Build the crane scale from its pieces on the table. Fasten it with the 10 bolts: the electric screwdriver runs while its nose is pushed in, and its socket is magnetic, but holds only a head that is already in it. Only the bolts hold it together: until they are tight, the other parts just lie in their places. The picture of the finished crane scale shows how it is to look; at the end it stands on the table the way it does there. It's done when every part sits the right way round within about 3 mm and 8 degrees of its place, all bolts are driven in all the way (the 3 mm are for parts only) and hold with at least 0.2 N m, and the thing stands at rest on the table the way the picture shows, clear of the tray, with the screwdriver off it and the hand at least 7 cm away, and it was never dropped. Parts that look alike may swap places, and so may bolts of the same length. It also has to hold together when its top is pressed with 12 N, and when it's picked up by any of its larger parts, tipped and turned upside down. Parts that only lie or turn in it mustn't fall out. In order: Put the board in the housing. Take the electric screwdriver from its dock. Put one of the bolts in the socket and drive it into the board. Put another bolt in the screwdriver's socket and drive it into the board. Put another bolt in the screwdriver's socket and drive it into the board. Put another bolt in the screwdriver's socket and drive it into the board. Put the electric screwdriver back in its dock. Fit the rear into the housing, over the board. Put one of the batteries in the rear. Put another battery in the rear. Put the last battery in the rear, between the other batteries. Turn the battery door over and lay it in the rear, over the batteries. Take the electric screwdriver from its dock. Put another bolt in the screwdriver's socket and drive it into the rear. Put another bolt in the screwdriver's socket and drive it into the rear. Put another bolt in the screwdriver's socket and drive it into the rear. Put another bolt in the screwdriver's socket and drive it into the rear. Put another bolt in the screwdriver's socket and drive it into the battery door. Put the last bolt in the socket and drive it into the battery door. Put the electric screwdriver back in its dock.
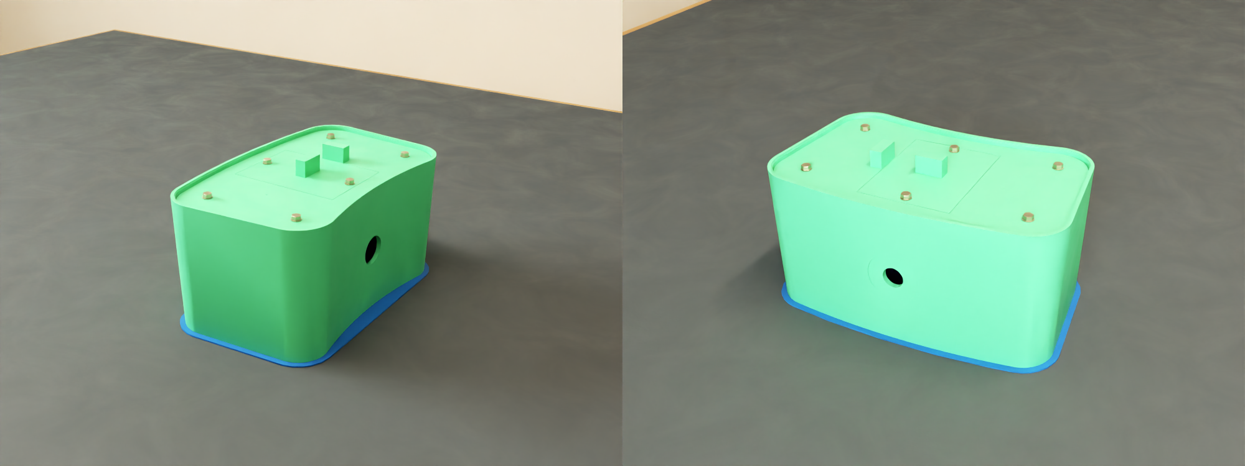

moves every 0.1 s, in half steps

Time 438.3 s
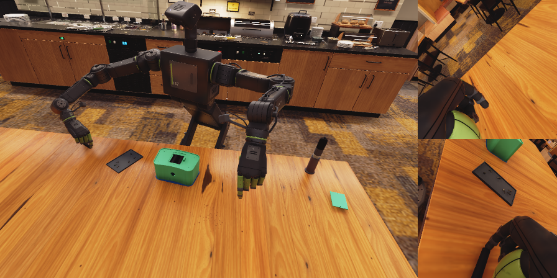C536 R350674479501600499583499445030t515515624i515576626m506544565r490541558l479540553e355608556 L530616361500600500525500597037t515489624i515418625m506457574r490460566l479461559e575575450

Rm500501498l500501499
Rr499501498
Rm500501499l500501499
Rr499501499
Rr500501499
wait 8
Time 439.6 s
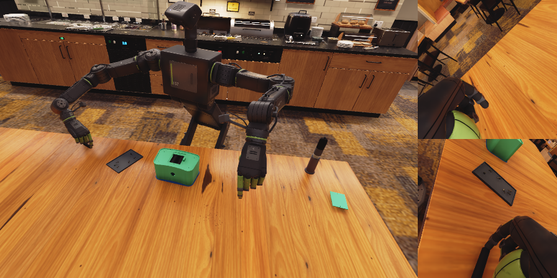C536 R350674479501600499583499445030t515515624i515576625m506545562r490543556l478542551e355608556 L530616361500600500525500597037t515489624i515418625m506457574r490460566l479461559e575575450

R499494502
R500480500
R500464500
R502454501
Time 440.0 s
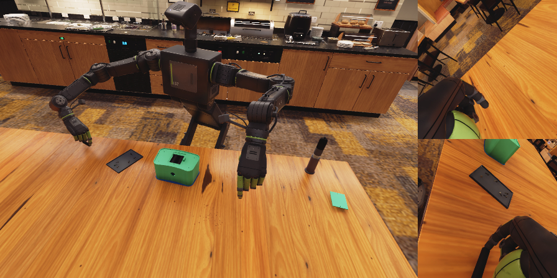C536 R350670478501600499584499445030t515515624i515576625m506545562r490543556l478542551e355606556 L530616361500600500525500597037t515489624i515418625m506457574r490460566l479461559e575575450

R501452503e494478503
R501470503
hold
hold
hold
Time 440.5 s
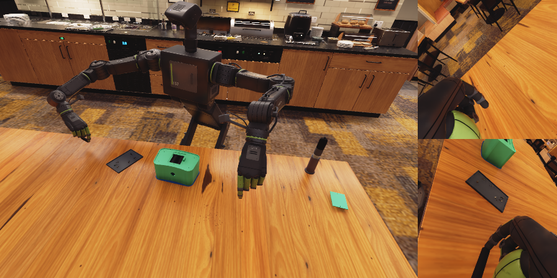C536 R350664479501600499583499445030t515515624i515576625m506545562r490543556l478542551e354603557 L530616361500600500525500597037t515489624i515418625m506457574r490460566l479461559e575575450

hold
B498503500
B494509500
B490517500
